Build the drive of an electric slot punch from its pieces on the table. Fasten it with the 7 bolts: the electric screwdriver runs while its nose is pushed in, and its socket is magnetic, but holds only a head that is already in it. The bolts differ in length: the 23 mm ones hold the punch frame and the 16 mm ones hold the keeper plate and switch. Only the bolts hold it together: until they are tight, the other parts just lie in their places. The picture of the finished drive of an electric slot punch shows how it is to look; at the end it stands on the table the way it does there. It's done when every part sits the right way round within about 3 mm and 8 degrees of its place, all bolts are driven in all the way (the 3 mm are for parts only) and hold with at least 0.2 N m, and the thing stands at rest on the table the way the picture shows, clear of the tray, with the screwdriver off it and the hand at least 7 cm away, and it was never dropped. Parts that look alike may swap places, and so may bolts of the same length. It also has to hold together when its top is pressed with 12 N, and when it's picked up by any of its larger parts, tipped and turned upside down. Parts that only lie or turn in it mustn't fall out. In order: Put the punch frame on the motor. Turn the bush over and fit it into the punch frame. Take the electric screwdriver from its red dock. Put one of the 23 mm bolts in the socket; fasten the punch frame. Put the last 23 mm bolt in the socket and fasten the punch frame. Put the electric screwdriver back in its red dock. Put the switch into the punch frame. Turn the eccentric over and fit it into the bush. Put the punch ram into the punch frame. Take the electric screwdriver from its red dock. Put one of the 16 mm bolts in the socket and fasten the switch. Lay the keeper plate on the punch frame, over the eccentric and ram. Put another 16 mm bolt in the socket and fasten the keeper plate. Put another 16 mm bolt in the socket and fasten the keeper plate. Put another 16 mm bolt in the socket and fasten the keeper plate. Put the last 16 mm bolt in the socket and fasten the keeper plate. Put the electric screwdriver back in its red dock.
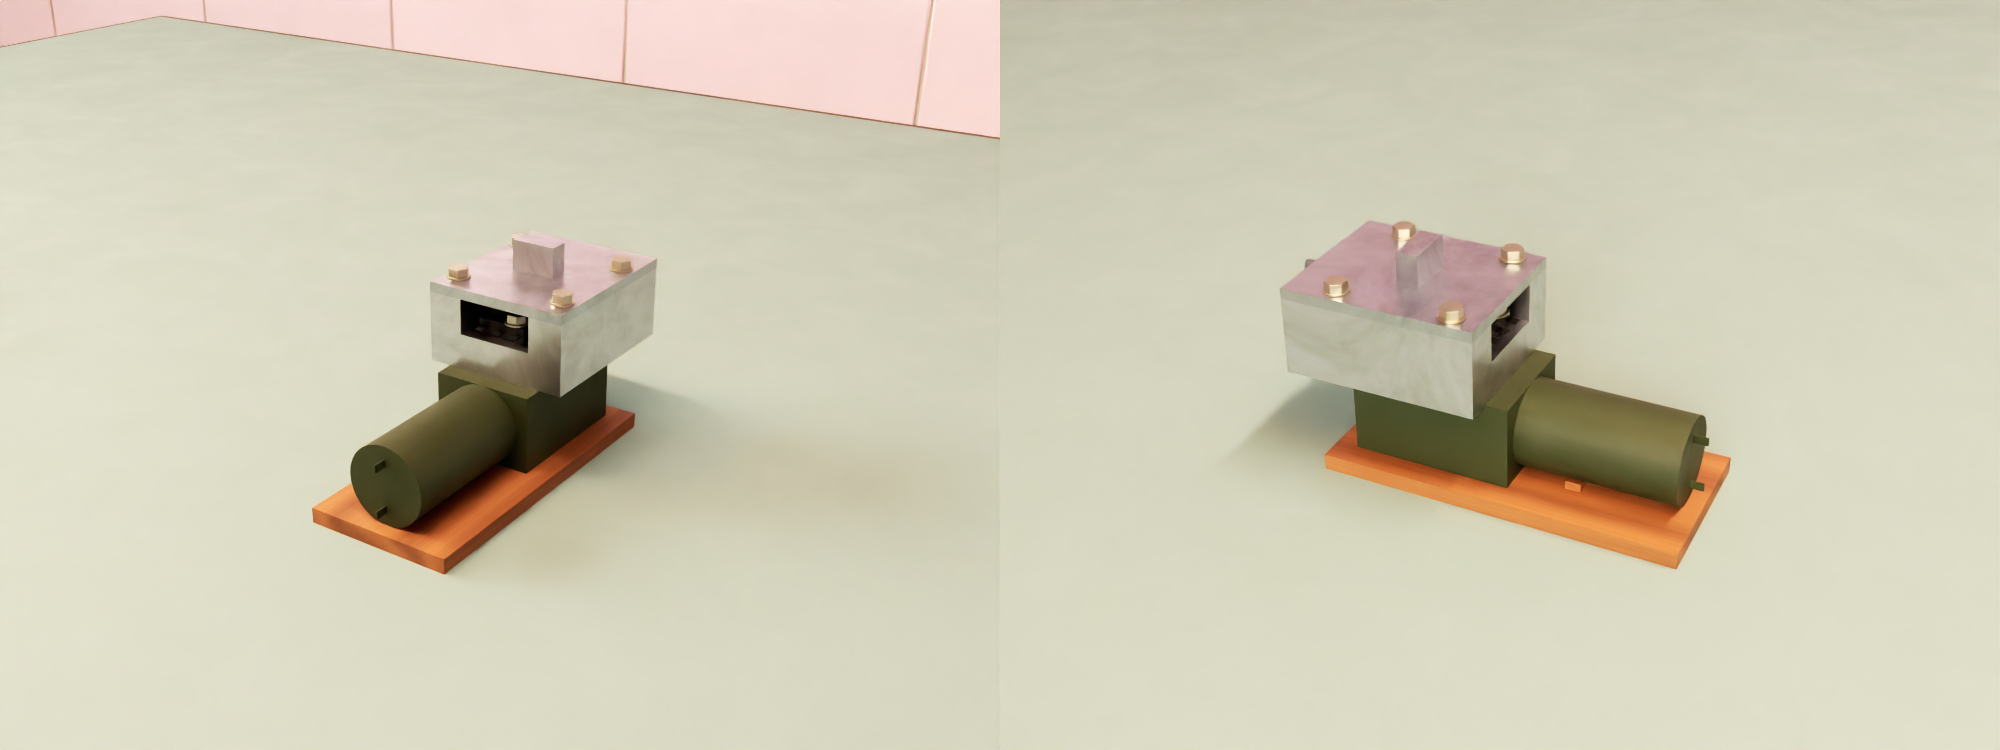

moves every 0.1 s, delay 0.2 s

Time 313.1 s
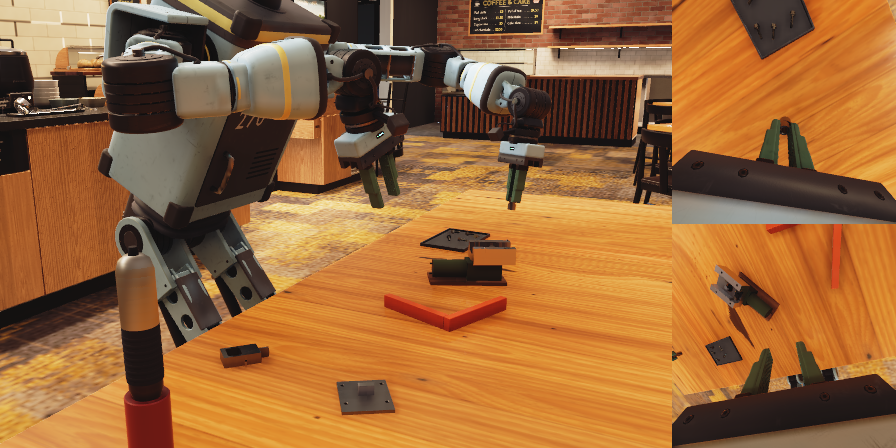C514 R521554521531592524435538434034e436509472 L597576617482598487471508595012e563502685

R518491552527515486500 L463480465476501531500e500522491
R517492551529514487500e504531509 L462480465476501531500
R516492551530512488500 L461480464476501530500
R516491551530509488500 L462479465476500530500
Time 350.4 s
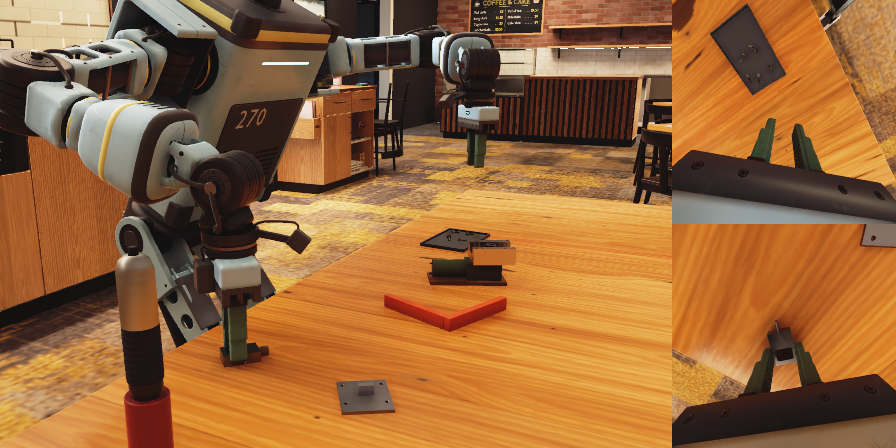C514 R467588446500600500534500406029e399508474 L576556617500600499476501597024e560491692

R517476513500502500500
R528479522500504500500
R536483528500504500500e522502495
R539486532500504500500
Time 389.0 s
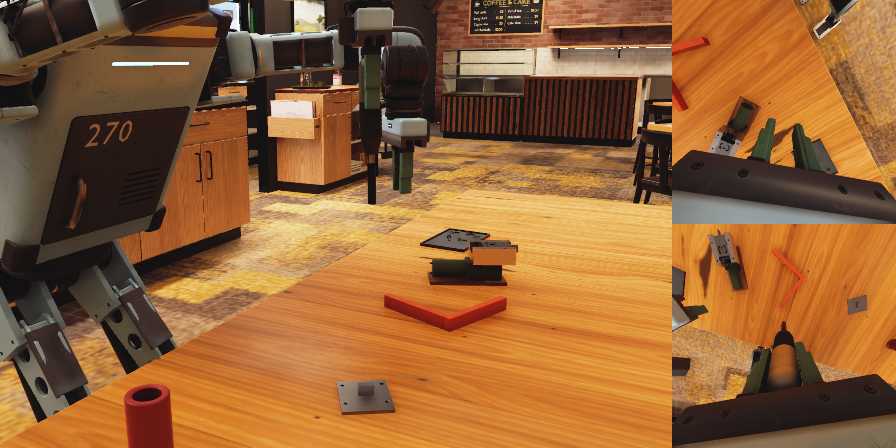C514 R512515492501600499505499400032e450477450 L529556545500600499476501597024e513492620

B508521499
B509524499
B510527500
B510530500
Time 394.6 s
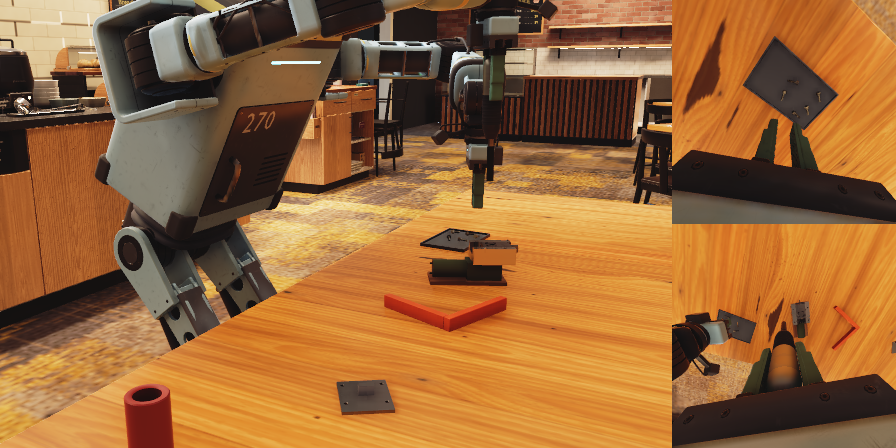C514 R566515539501600499503499400032e503477498 L570574587500600500516500599018e569499662

L497504498
hold
L499501501500500500500
hold
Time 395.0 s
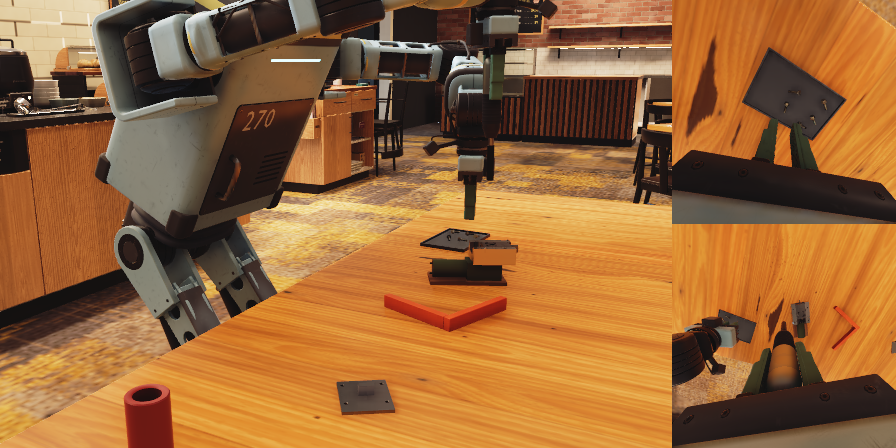C514 R566515539501600499503499400032e503477498 L567578585500600499525501597018e570500659

hold
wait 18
L500500500500500500493
L500501500
L500504500
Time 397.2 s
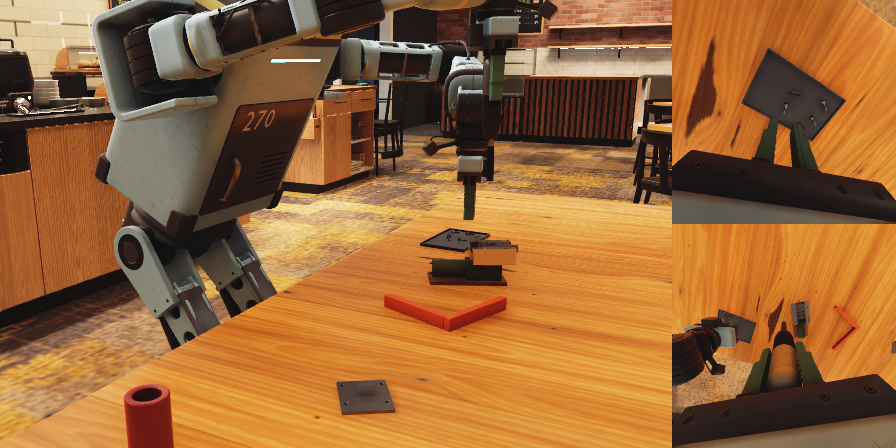C514 R566515539501600499503499400032e503477497 L567578585500600499525501597018e570501660

L499510500
L498516500
L498519501
L498521501
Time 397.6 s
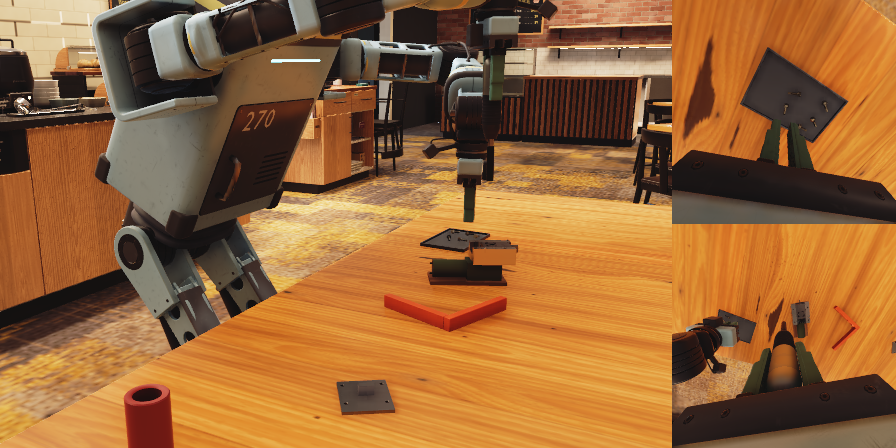C514 R566515539501600499503499400032e503477497 L567581585500600499525501597011e570503659

L499517501
L498512500
L499506499
hold
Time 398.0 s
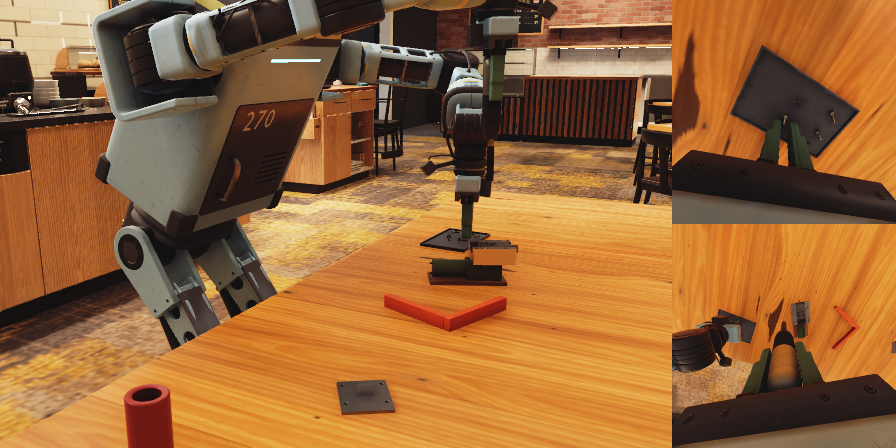C514 R566515539501600499503499400032e503477497 L567589586500600499525501597011e570507658

L500501500
L500500500500500500488
hold
hold
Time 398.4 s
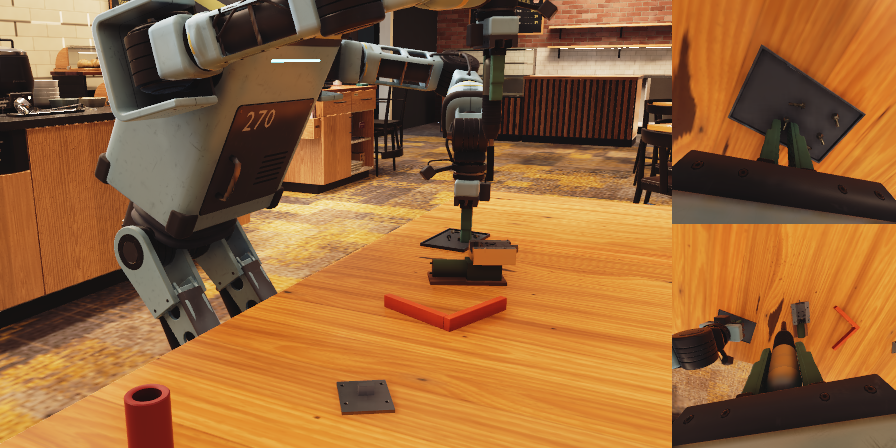C514 R566515539501600499503499400032e503477497 L566591585500600499525501597011e570507658

L500500500
hold
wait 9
L500498500
L500496500
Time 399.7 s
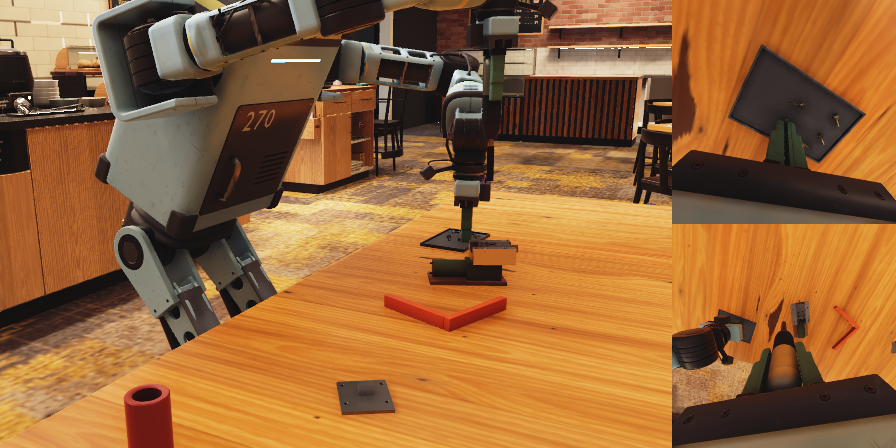C514 R566515539501600499503499400032e503477497 L566591585500600499525501597003e570507658

L500491500
L500484500
L501480495496495500500
L500480488491488501500
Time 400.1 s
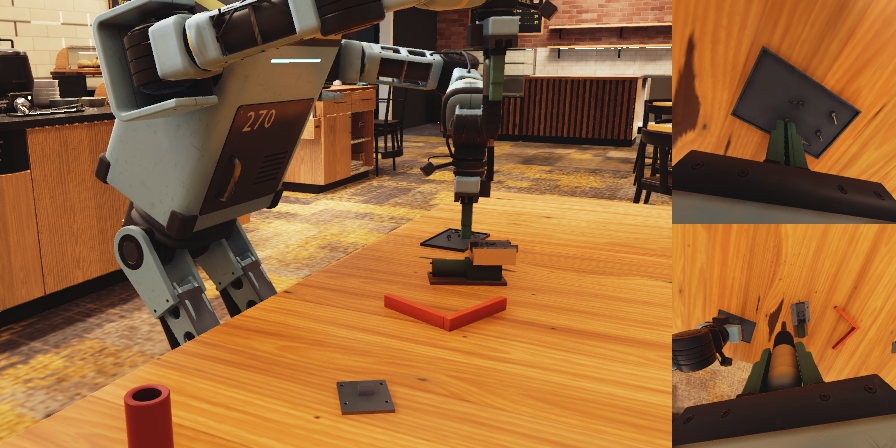C514 R566515539501600499503499400032e503477497 L566586585500600499525501597003e570505659

L499484482485481503500e497498515
L499489475479474505500
L500491471476471508500
L500489469475471511500
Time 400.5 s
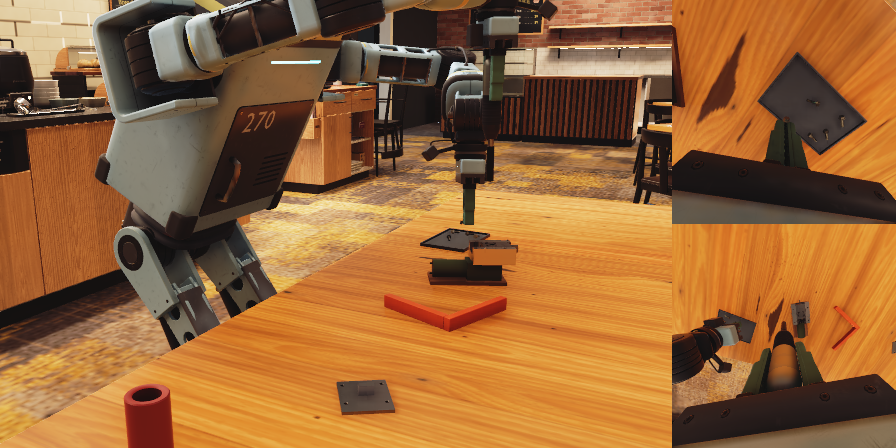C514 R566516539501600499503499400032e503477497 L566580579499598482503518598003e569504662

L500489469476471514500
L499489470476472516500e493513511
L500489470476474519500
L501488471475476521500
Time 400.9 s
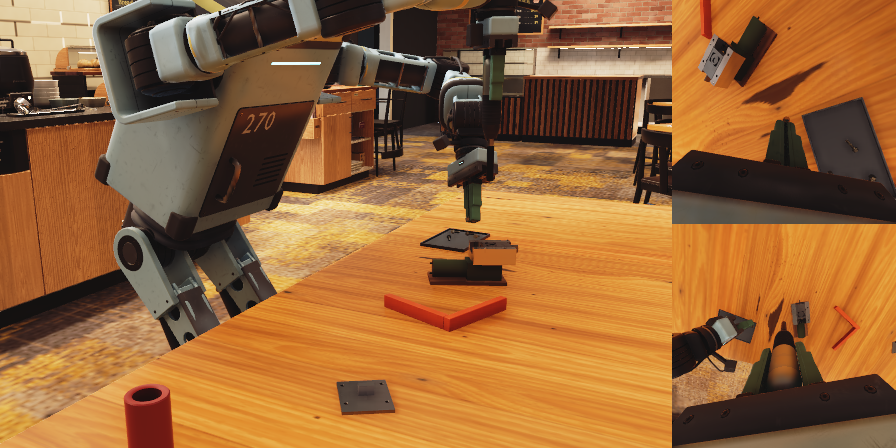C514 R566515539501600499503499400032e503477498 L566575566497585448456546577003e566509669

L501487472475478523500
L501486473476480525500
L501486474477483527500e496519497
L500487474477486527500
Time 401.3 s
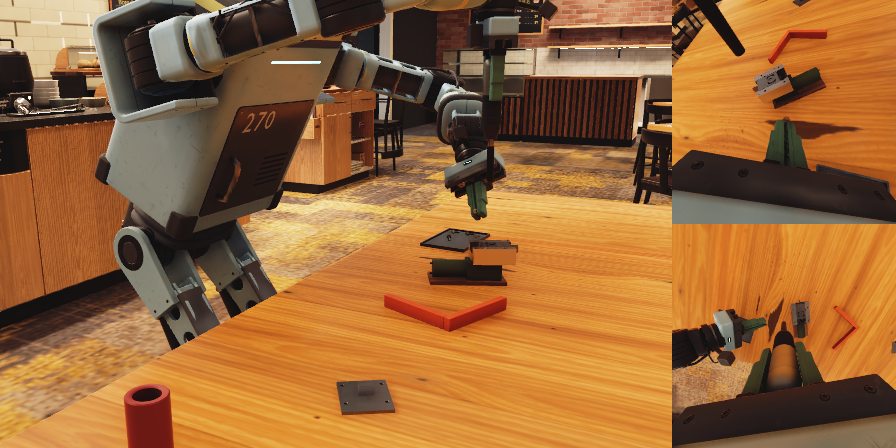C514 R566515539501600499503499400032e503477497 L566568552496556417415542532003e563520672

L500489477480489524500e494525493
L500492484485493518500
L500494489488495514500
L499495491490497512500
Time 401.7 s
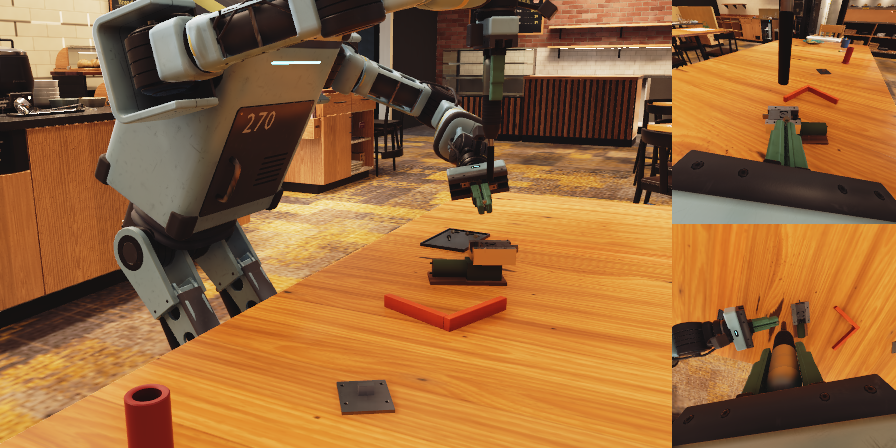C514 R566515539501600499503499400032e503477497 L566563542495528404401514509003e560531670

L500496493493498509500
L500497496496499506500
L500499499498499502500
L500500500
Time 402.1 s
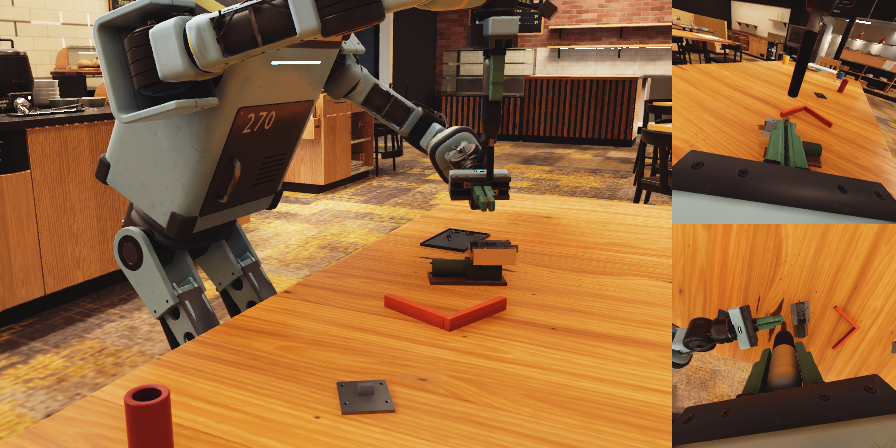C514 R566515539501600499503499400032e503477497 L566562539495517402400500505003e553543668

hold
hold
hold
hold
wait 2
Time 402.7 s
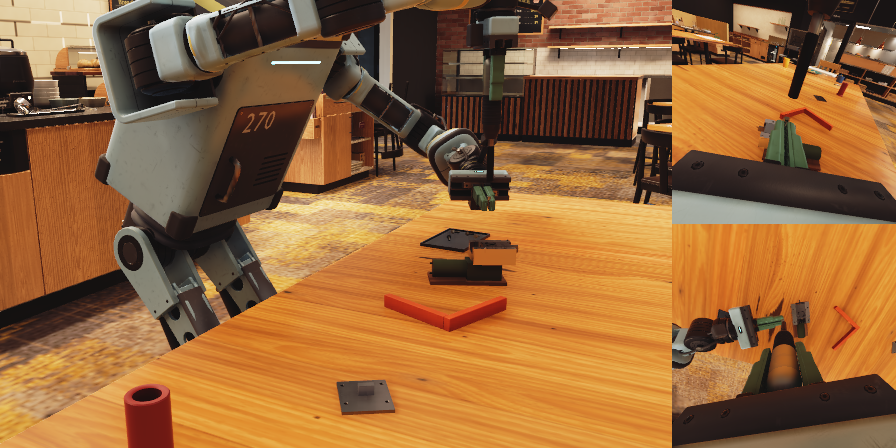C514 R566515539501600499503499400032e503477497 L566562539496517401400500504003e553543669

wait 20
R500500500
R500501500
R500505500
R500509501
R500513502
R501516502500498500500
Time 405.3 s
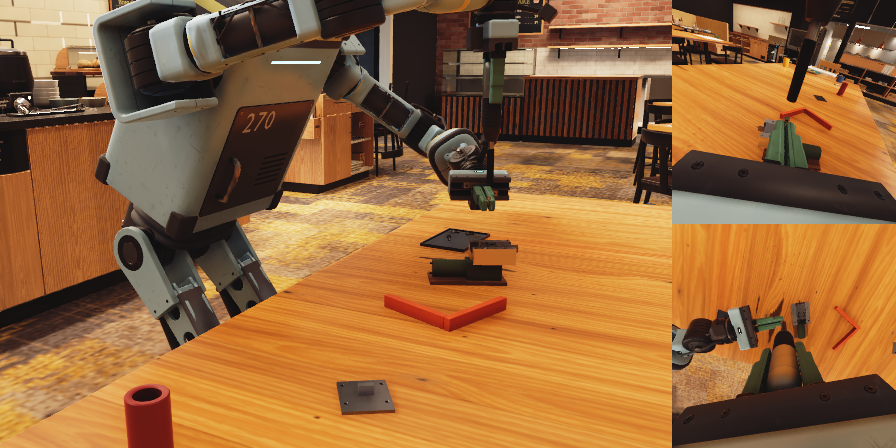C514 R566518539501600499503499400032e503479497 L566562539496517401400500504003e553543669

R501512502500491500500
R500504501500482500500
R500500501500475500500
R499500500500472500500
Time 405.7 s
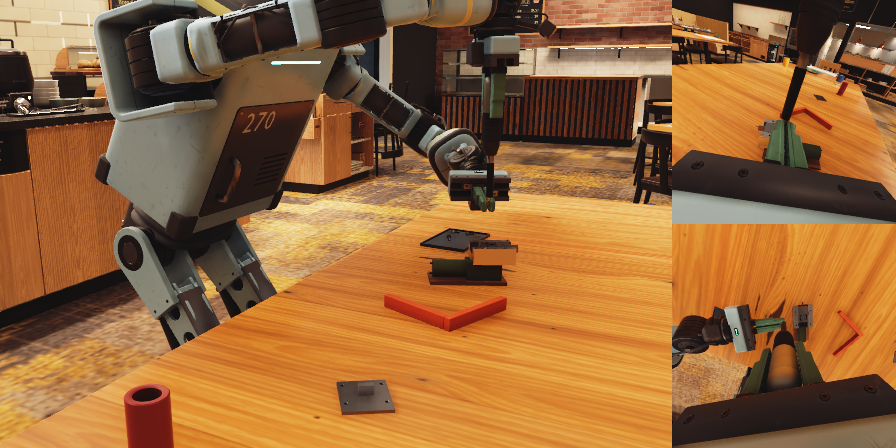C514 R566523540501600499518499402032e504482497 L566562539496517401400500504003e553543669

R500500499500472500500e499499499
R500499498500473500500 L500498500
R501500499500473500500
R501502499500471500500
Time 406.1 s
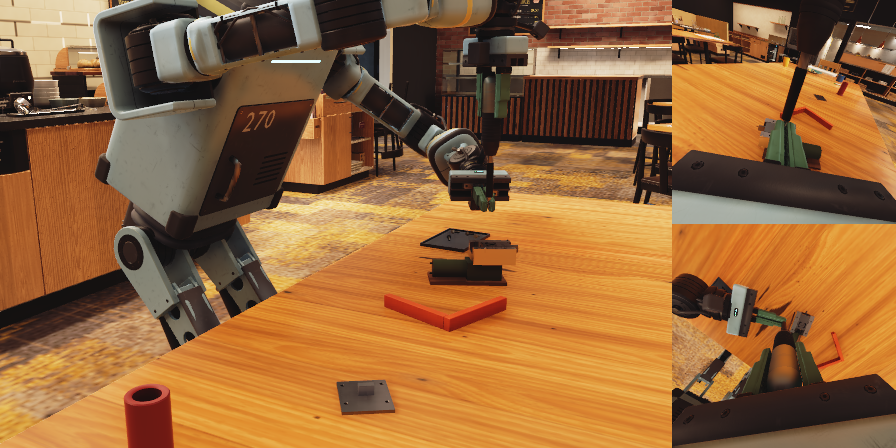C514 R566522540501600500557499418032e504482496 L566562539496517401400500504003e553543668

R501500500500470500500
R500501500500471500500
R499501500499482500500
R499501500499498499500
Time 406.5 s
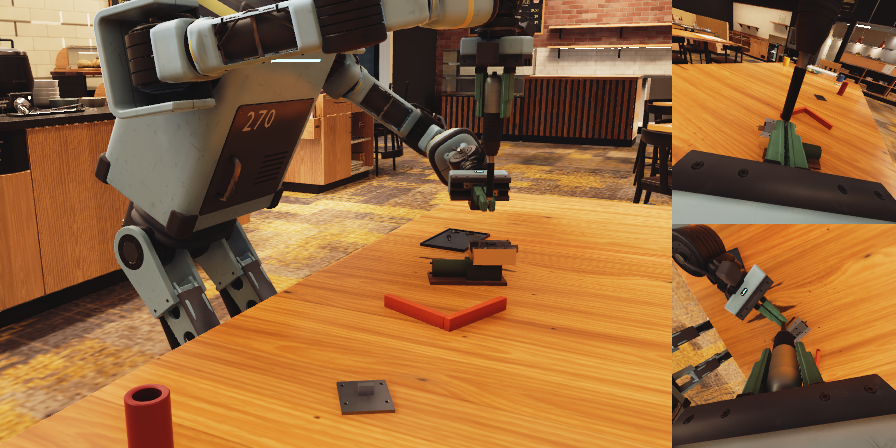C514 R567523540500600501587500450032e504484497 L566562539496517402400500504003e553543668

R499501499500516500500e499497498
R499502499500532500500
R499502500500542500500
R500501501500547500500e499497500
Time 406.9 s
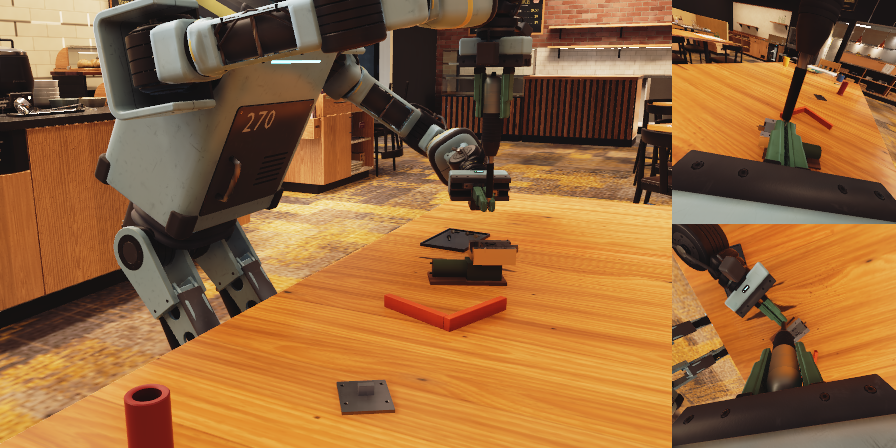C514 R566523539501600500575499434032e504483496 L566562539496517402400500504003e553543669

R500502502500545500500
R499501501500539500500
R499501501500529500500
R500501500500518500500
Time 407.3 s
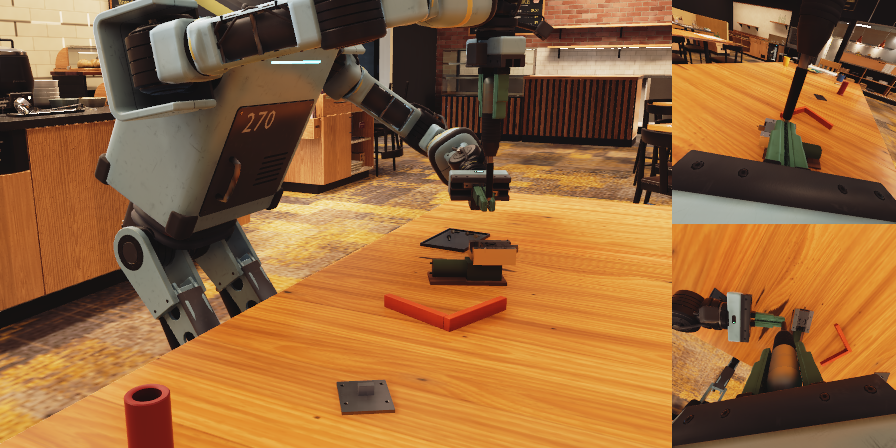C514 R566523540501600499520499402032e504482496 L566562539496517402400500504003e553542669

R500502501500509500500
hold
hold
hold
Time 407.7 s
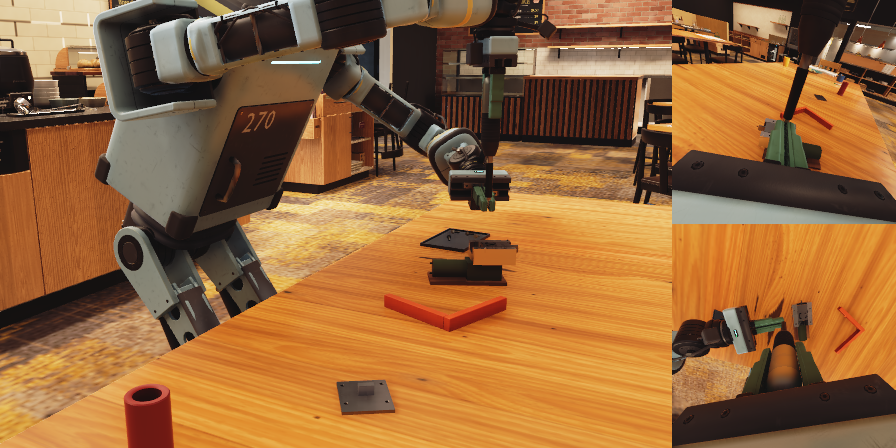C514 R566523540500600499504499400032e504482497 L566562539496517402400500504003e553542669

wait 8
R500501500
R500500501
R501500501501499499500
R502499502501498499500
R502499502500491500500
R501500502500482499500e500498500
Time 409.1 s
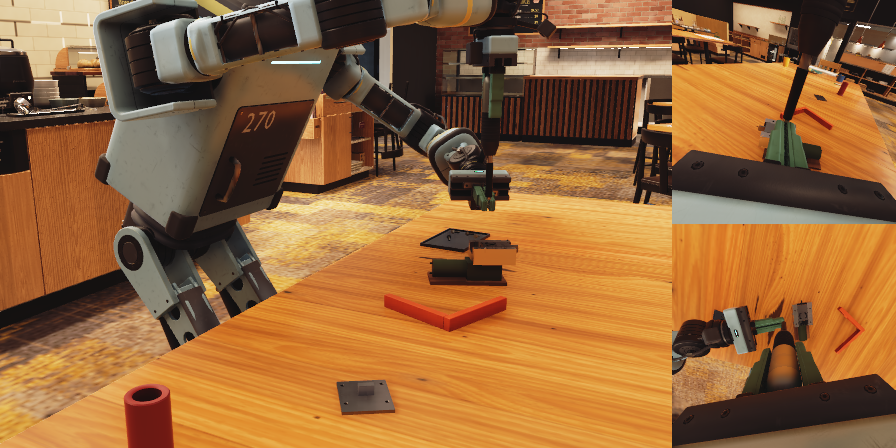C514 R566523540501600499505499400032e504482497 L567562539496517401400500504003e553542669

R499500501501476499500
R498500501501474499500
R499500501501472499500
R500501500502472500500
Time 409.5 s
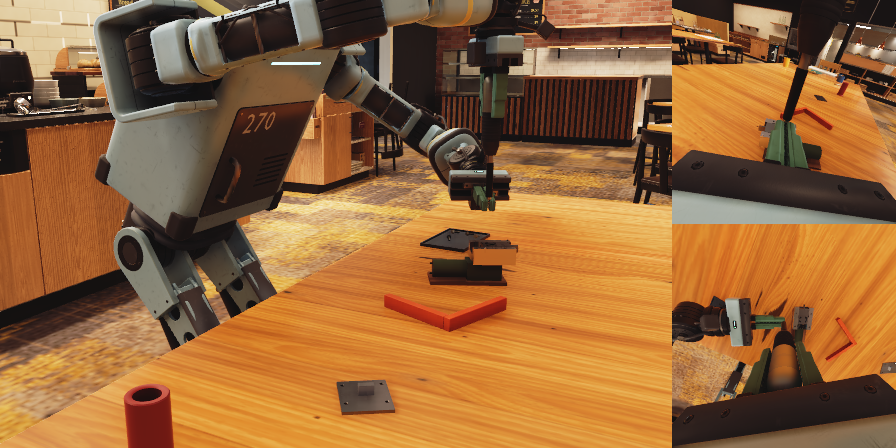C514 R566523540500600499528499404032e504482497 L566562539496517401400500504003e553543669

R501500499502471500500
R502500500501468500500e500500499
R502500501501469500500
R500499502501471499500
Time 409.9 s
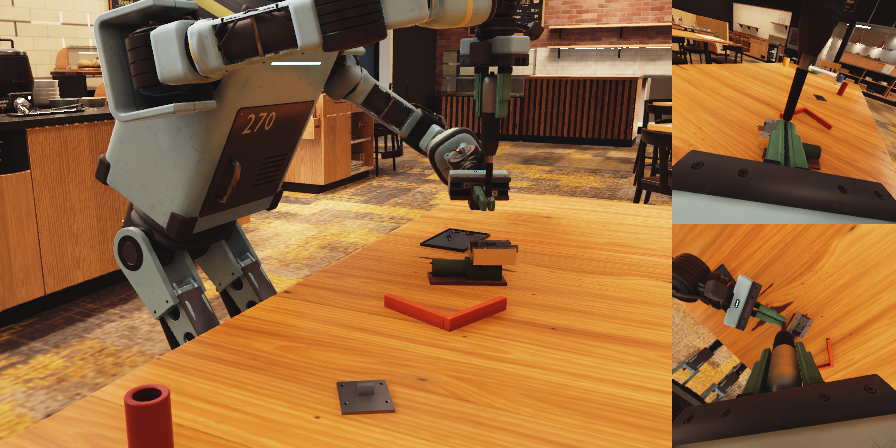C514 R566523540501600499571499429032e504483497 L566562539496517401400500504003e554543669

hold
R499501501502502500500
R500501501502520500500
R500501501501534500500e499498499
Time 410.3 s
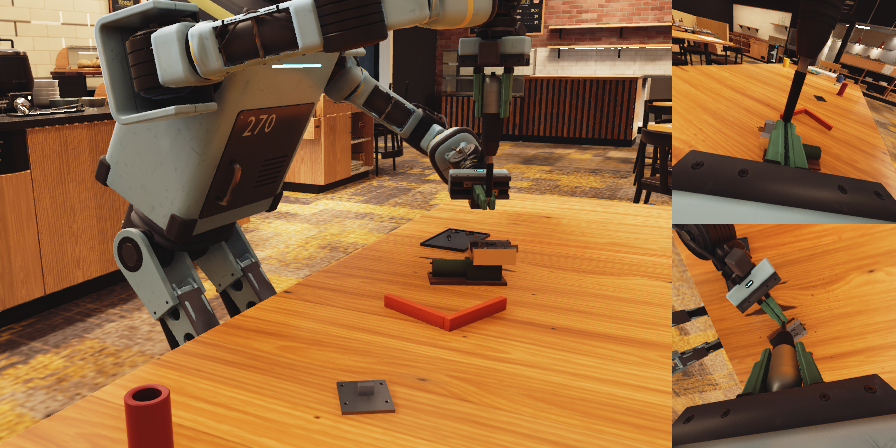C514 R566523540501600499589499454032e504483497 L566561539496516401400500504003e554542669

R500500501501543499500
R500500501501546499500
R500501501501543499500e499498499
R500500501501537499500
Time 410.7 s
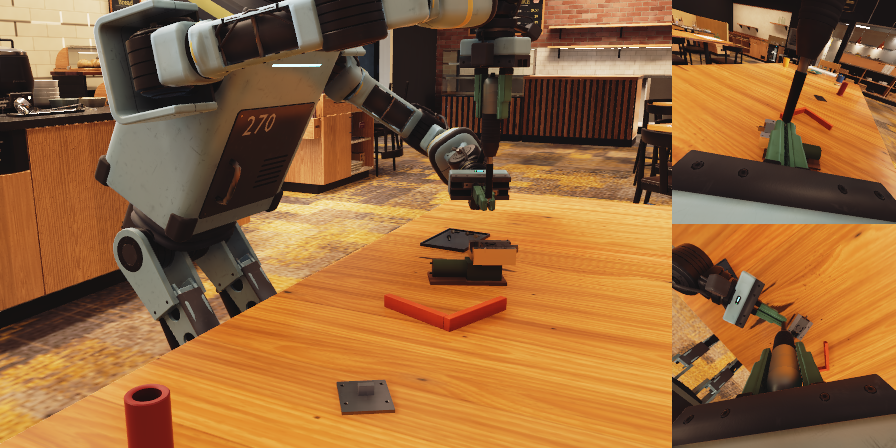C514 R566523540501600499560499420032e504482497 L566561539496517401400500504003e554543669

R500500501501526499500
R501501501501515500500
R501500500501507500500
R500500501501503499500
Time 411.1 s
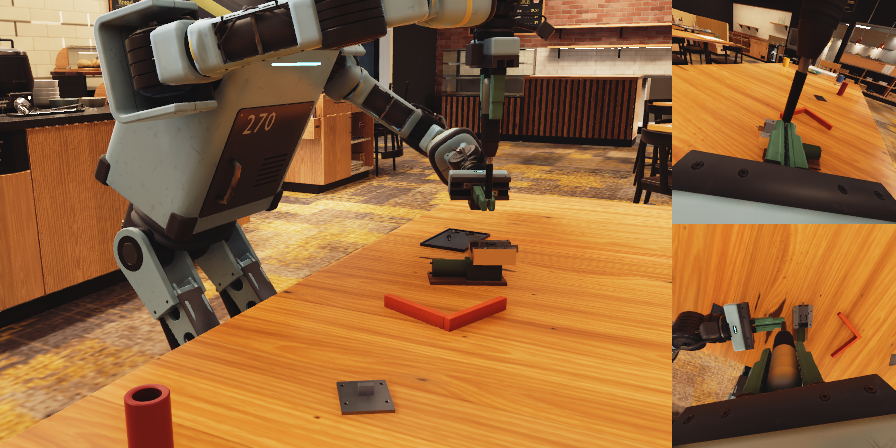C514 R566523540500600498508498400032e504482497 L566562539496517401400500504003e554543669

R500500500
hold
hold
hold
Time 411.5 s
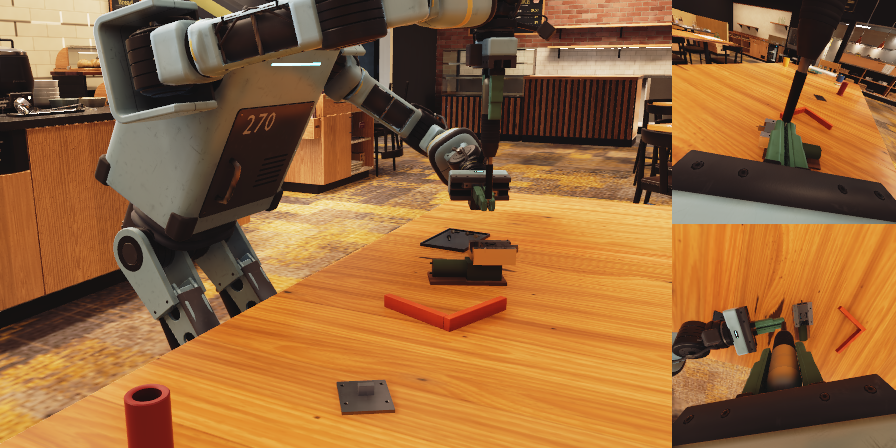C514 R566523540500600499503499400032e504482497 L566562539496517401400500504003e554543669

hold
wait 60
L499500500500500500540
L499500500500500500540
L500501500500500500540
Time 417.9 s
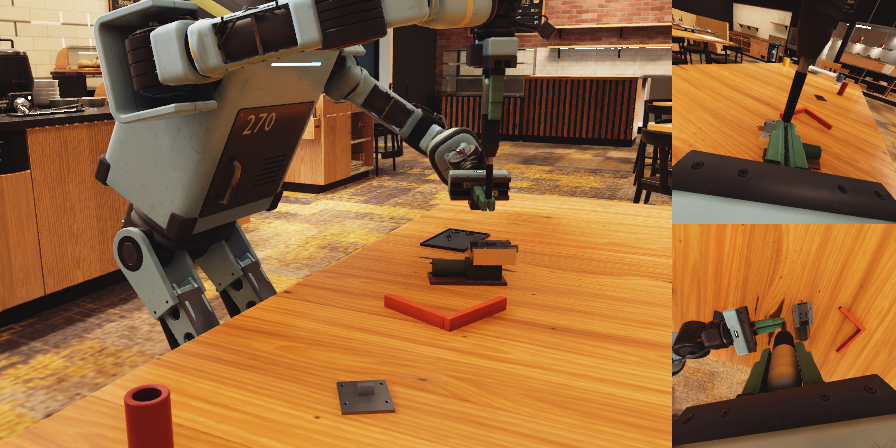C514 R566523540500600499503499400032e504482497 L566562539496517401400500504004e554542669

L500501500500500500540
L500500500500500501540
L500500500500500500538
hold
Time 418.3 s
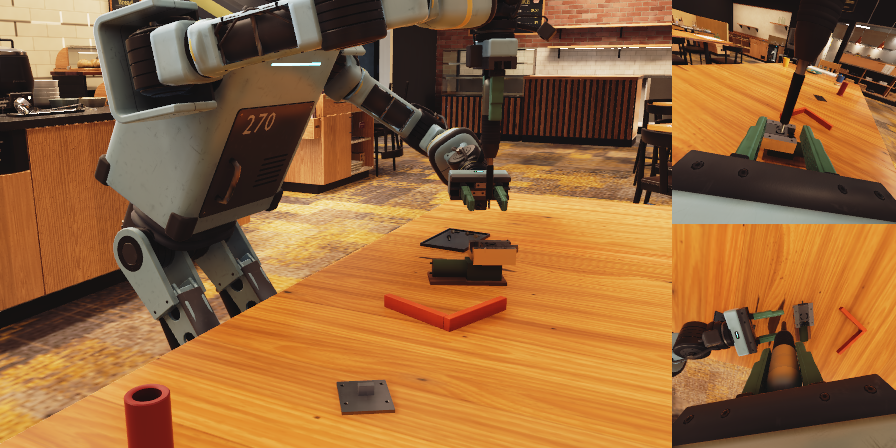C514 R566524540501600499503499400032e504482497 L566562539496517401400500504061e554543669

hold
hold
L500500501500500501500
L500500501500500504500
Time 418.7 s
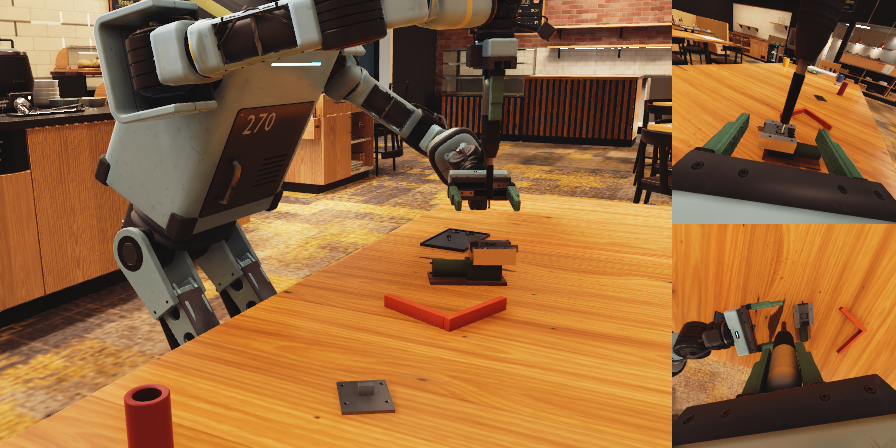C514 R566524540501600499503499400032e504482497 L566562539496517401400500504092e554543669

L501501500501498510500
R499500498 L500501499502496519500
R497502494 L500501499502494531500
R494505489 L500503500503493541500
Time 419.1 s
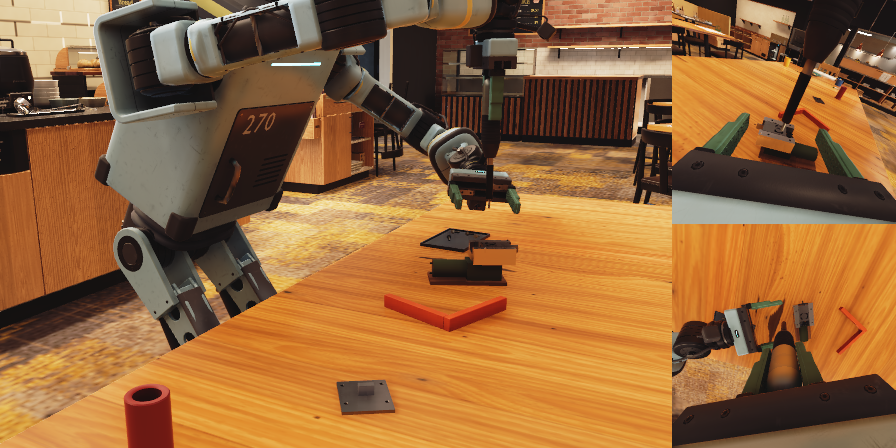C514 R566524540501600499503499400032e504482496 L566562539496518402401484501092e555540668

R492507483500499501500 L500504500504491547500
R491508478 L499503499505490549500
R490510476500500501500e489504478 L499503499505489550500
R490511476500500501500 L500504500504489550500
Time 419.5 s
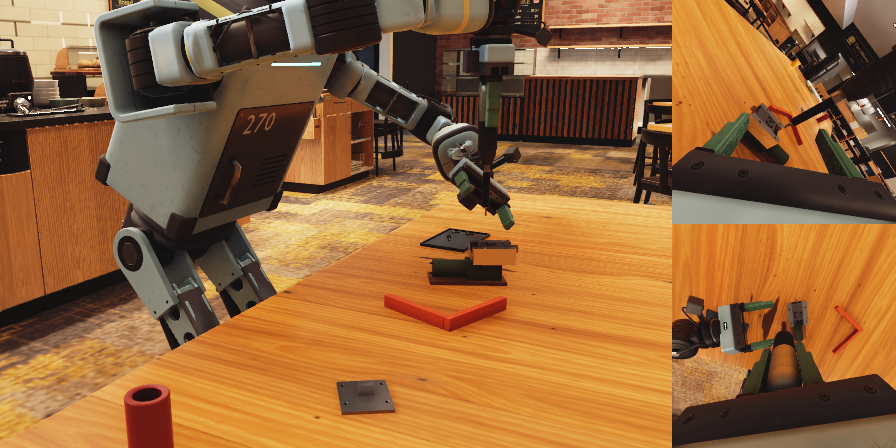C514 R563527533500600499504499400032e501485489 L566563539496521402435425487092e559534667

R491511480 L500505500504488549500
R494512486500499501500 L500504499505488549500
R497511493 L499503499504487549500
R499508498 L499504500504487549500
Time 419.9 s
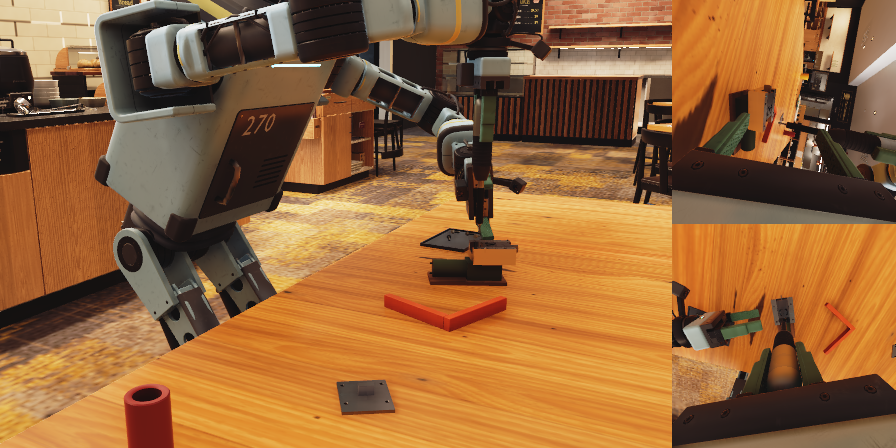C514 R559532525499600499504499400032e497487483 L566565538496524403498403476092e562530666

R500505500 L499504500504486549500
L500504499505486549500
R500500500 L500504498505486549500
L500503498504485548500
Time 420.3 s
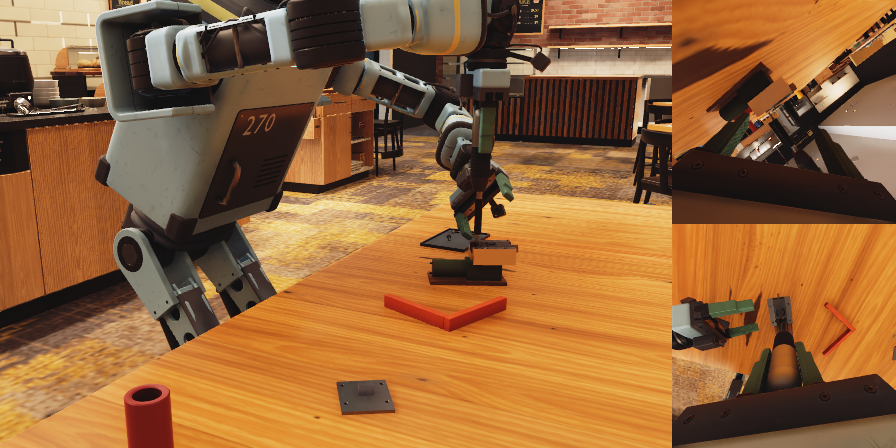C514 R559535524499600499505499400032e496489481 L566567538496529404576439478092e564526664

L500503499504484548500
L500502499504484548500
L500503499504483548500
L500504499505483548500
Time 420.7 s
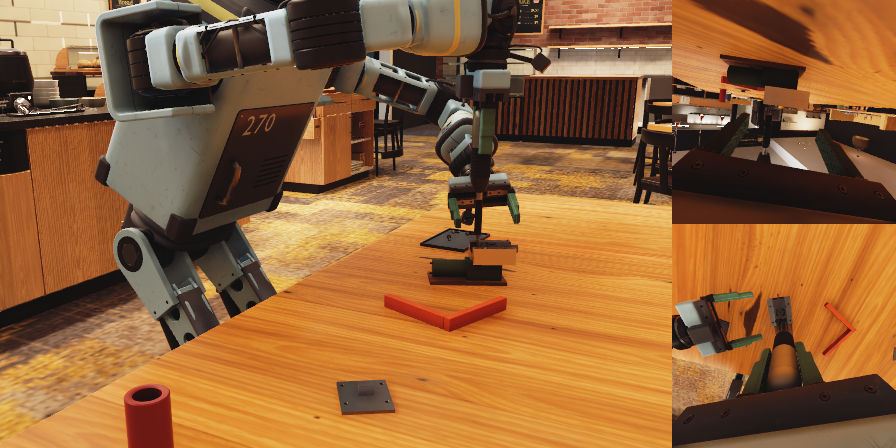C514 R559536524499600499505499400032e496489481 L566568537496532405600510499092e566524662

L500504499504483548500
L501503499504482547500
L500504500505481547500
L500503500504481547500
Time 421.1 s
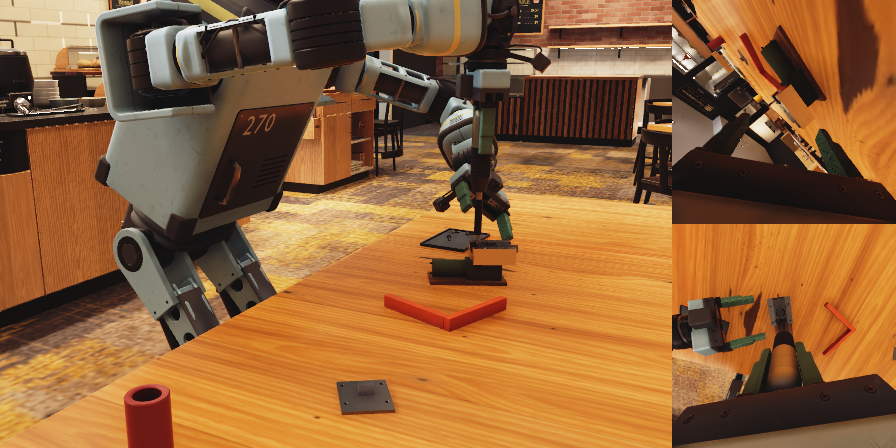C514 R559536524499600499505499400032e496489481 L566570537496536407564573525092e566523661

L499504500504480547500e495507500
L500504500504480547500
L500504499504480546500
L499505499504479546500
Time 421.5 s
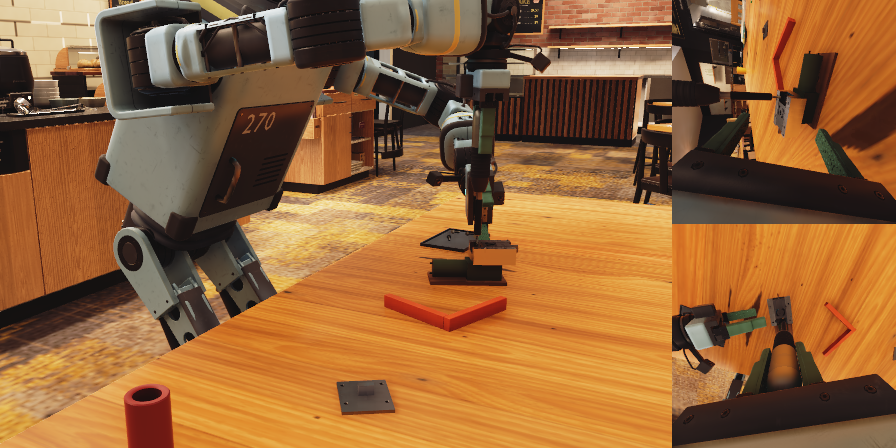C514 R559535524499600499505499400032e496489481 L566571537496540408500592540092e565525661

L500502499504478546500
L500503499504478545500
L500503499504478545500e492516499
L500503499504478543500
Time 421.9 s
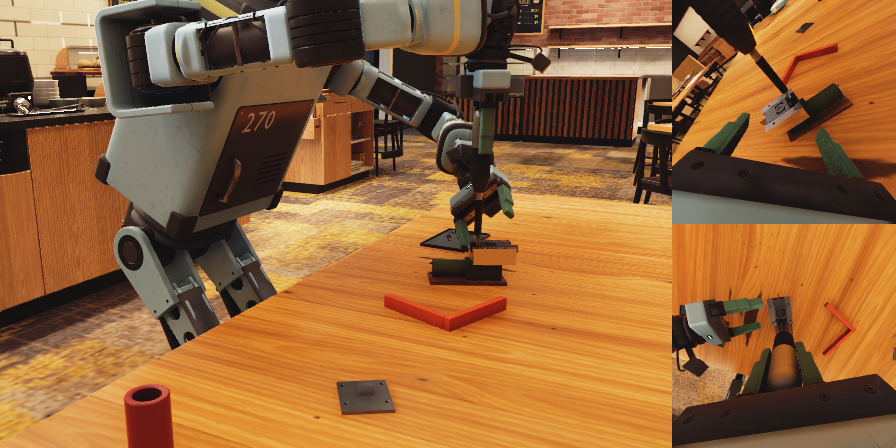C514 R559536524499600499505499400032e496489481 L566573537496544410423556531092e560536662

L500503498503481537500
L500504496502485528500
L499507489501492515500e491520488
L498509483e490522482
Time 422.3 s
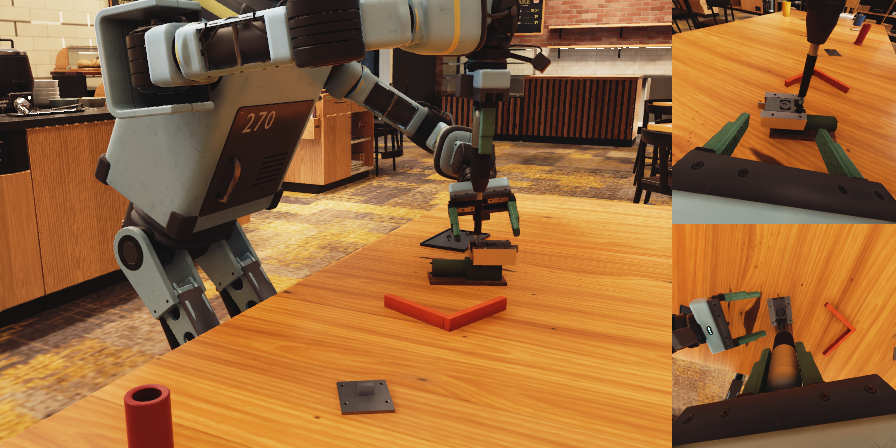C514 R559536524499600499505499400032e496489481 L566575536496547412401508509092e557541661

R500499500 L498509484
L500506488e495510488
L500505494
L500502497500500500460
